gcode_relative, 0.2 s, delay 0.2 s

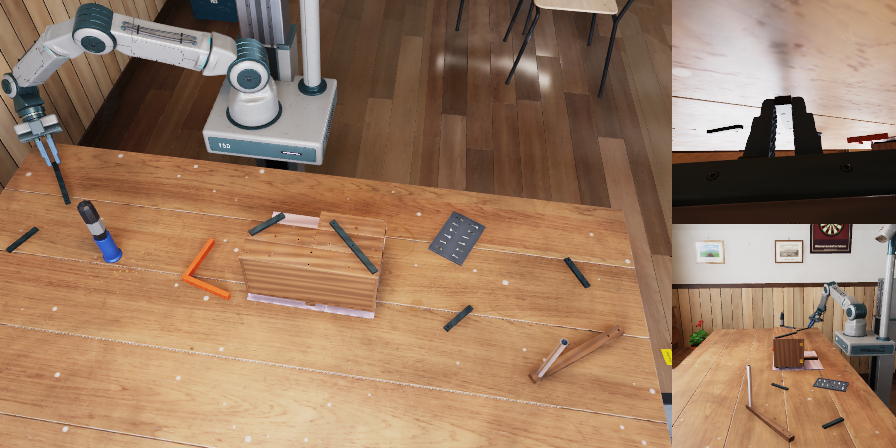R 302 -535 795, 58 43 -70, -60 80 -1, 13. Base. Camera 1256 423 1937, -60 -9 -80, -15 99 0

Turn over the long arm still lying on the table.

G91 G1 X-6.2 Y-8.3 Z33.3 A-10.0 B6.2 C1.0 S9.3
